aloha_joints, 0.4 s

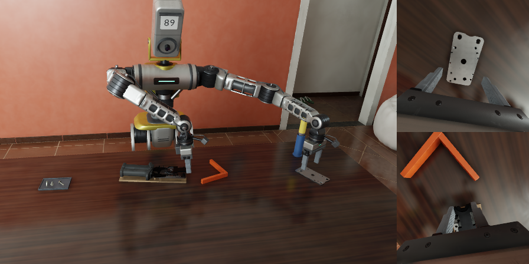R joints 103 1 -123 93 103 -49 6, 394 61 50, 3 13 -99, 98 -19 1, 38. L joints 71 63 -75 40 86 -82 4, 450 611 56, 0 0 -100, 46 -89 1, 91. Torso joints 357. Base. Camera 1597 -203 823, -87 22 -44, 22 98 5
[1.239, 1.101, -1.310, 0.705, 1.504, -1.431, 0.061, 0.83, 1.804, 0.010, -2.153, 1.619, 1.795, -0.856, 0.100, 0.35, 0.357, 0.000, 0.000, 0.000]

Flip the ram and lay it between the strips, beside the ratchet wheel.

[1.239, 1.102, -1.310, 0.707, 1.504, -1.431, 0.062, 0.83, 1.784, -0.035, -2.147, 1.553, 1.825, -0.915, 0.075, 0.25, 0.357, 0.000, 0.000, 0.000]
